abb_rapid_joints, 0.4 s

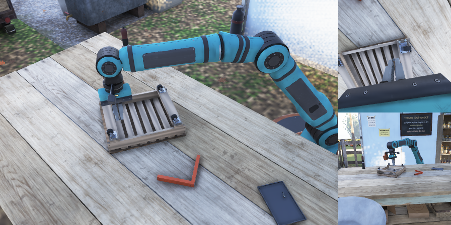R joints 37 35 57 6 88 80, 819 -546 132, 6 10 -99, 88 -47 1, 6. Base. Camera 1258 153 889, -52 -52 -68, -69 72 -1
MoveAbsJ [37.3,35.5,56.8,6.4,88.0,80.2], vmax, fine, tool0;
g_MoveTo 6.1;
Set_base [0.0,0.0,0.0];

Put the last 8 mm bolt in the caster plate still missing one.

MoveAbsJ [38.7,39.4,53.4,11.6,88.8,79.5], vmax, fine, tool0;
g_MoveTo 0.0;
Set_base [0.0,0.2,0.0];
